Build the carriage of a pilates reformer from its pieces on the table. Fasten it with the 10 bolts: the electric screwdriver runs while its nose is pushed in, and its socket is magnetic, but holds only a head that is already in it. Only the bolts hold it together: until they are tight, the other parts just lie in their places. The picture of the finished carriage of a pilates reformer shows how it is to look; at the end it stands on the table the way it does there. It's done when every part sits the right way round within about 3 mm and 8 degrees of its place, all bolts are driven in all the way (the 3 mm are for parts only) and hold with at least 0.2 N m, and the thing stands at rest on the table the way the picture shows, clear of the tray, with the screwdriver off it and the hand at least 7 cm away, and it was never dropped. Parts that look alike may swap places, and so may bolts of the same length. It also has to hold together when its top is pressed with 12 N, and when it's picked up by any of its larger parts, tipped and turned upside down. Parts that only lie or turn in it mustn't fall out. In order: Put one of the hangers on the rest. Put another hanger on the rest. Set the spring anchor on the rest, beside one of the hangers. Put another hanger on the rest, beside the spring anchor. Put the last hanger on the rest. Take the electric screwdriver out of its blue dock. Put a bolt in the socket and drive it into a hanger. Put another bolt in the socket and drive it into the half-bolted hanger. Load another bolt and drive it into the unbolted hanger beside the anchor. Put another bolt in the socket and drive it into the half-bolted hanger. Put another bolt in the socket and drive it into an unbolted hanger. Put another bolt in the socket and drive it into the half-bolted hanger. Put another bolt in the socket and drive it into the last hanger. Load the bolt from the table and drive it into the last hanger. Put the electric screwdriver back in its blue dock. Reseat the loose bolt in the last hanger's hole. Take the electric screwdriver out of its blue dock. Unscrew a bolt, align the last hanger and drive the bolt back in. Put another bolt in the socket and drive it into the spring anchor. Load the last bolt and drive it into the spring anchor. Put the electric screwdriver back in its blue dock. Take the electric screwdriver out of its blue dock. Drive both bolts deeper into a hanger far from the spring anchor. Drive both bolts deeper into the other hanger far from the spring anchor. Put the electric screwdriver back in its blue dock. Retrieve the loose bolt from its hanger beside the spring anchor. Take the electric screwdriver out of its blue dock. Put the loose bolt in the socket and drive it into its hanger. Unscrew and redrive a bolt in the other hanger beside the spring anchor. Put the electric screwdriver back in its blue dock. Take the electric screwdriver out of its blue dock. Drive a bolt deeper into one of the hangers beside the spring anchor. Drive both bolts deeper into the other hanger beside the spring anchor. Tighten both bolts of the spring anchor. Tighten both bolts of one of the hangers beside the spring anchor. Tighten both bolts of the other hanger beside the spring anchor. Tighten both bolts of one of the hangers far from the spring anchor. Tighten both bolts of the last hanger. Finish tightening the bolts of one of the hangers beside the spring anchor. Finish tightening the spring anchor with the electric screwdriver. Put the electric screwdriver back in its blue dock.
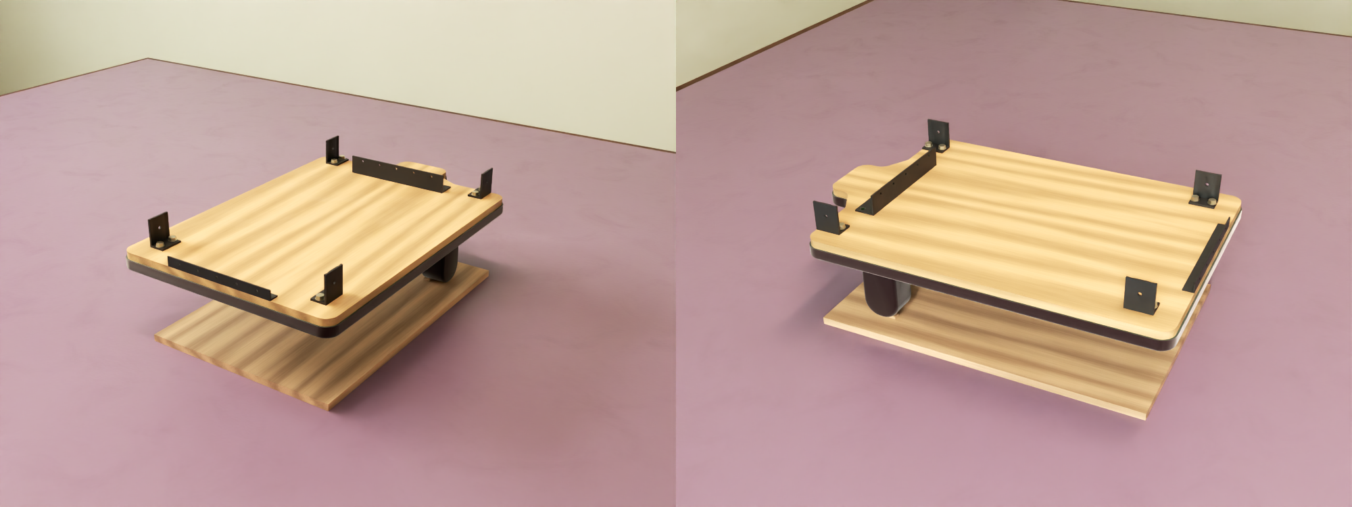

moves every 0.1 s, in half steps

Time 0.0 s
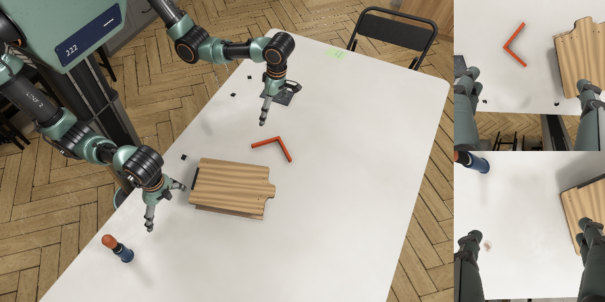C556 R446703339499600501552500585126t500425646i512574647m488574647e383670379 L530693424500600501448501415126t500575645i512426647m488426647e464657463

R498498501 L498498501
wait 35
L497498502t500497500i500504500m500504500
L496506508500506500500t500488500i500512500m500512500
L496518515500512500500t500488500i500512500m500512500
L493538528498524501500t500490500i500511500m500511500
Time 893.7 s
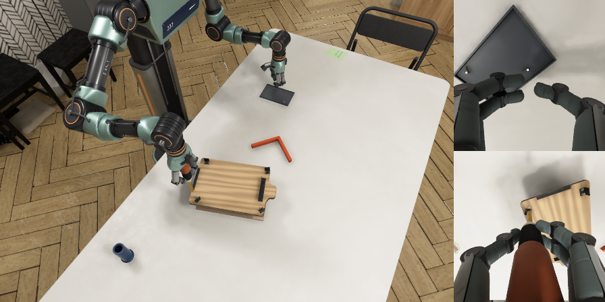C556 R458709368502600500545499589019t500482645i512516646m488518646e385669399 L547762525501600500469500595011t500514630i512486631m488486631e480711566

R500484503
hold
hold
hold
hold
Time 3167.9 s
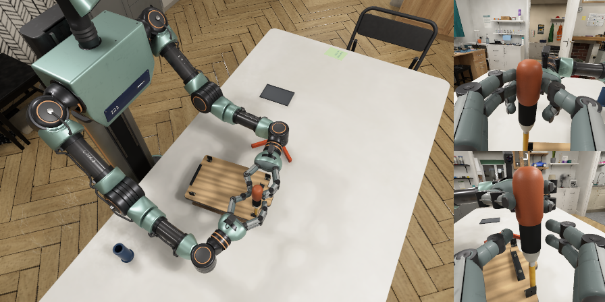C556 R513721350566501575575498434043t500469645i512529647m488530646e410711353 L515709353465498406406501535028t500522645i512477646m488477646e471710454

R497500502t500504500 L500502503
R497500502t500504500i500495500m500495500 L498502504
Rt500504500i500495500m500496500
Rt500504500i500495500m500496500
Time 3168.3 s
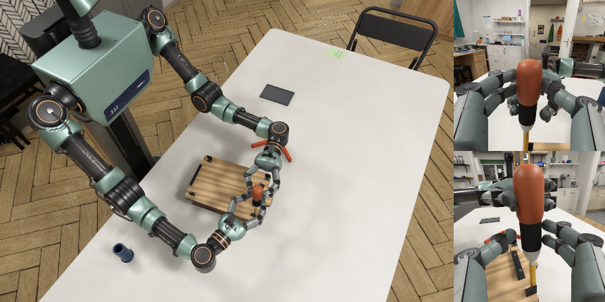C556 R512721350566501575575498434033t500474645i512524647m488524646e410711353 L515709353465497406406501535028t500522645i512477646m488477646e471709454

Rt500504500i500499500m500495500
Rt500504500i500501500m500501500
Rt500504500m500501500
Rt500504501
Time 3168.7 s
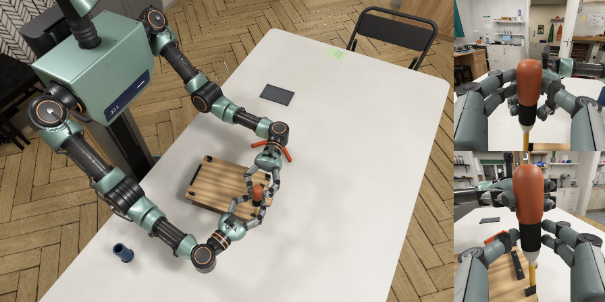C556 R512721350566501575575498434028t500479645i512524647m488524647e410711353 L515709353465497406406501535028t500522645i512477646m488477646e471710454

Rt500502499i500496499m500496499
Rt500515494i500486496m500485496
Rt500527486i500476491m500476491
Rt500531483i500473489m500473489
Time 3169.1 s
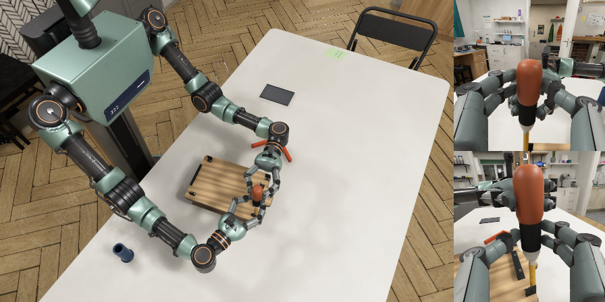C556 R513721350566501575575498434024t500481645i512522646m488522646e410711353 L515709353465497406406501535028t500522645i512477646m488477646e471710454

hold
Rt500531483i500474489m500473489
L497500502500502500500
hold
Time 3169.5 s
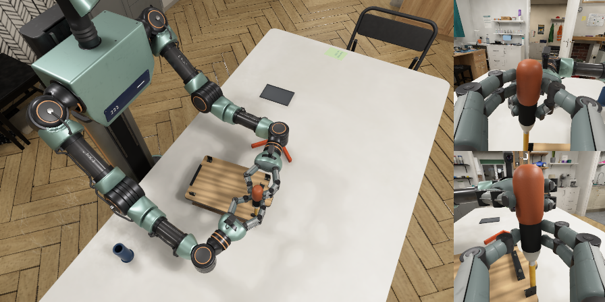C556 R513721350566501575575498434023t500482644i512522646m488521646e410711353 L515709353465497407407501535028t500522645i512477646m488477646e471709454

hold
hold
hold
hold
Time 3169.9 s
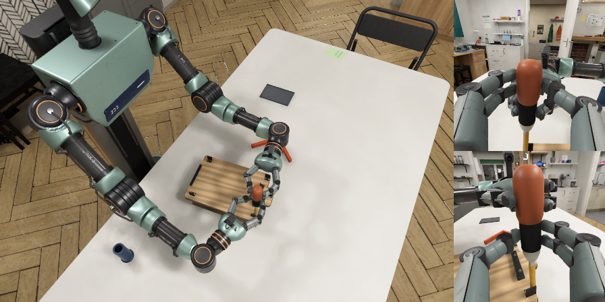C556 R513721350566501575575498434023t500481644i512522646m488521646e410711353 L515709353464497407407501536028t500522645i512477646m488477646e471709454

hold
hold
hold
hold
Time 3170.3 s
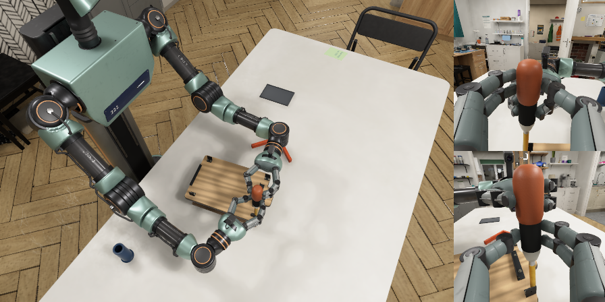C556 R512721350566501575575498434023t500481644i512522646m488521646e410711353 L514709353464497407407501536028t500522645i512477646m488477646e471709454

hold
hold
hold
hold
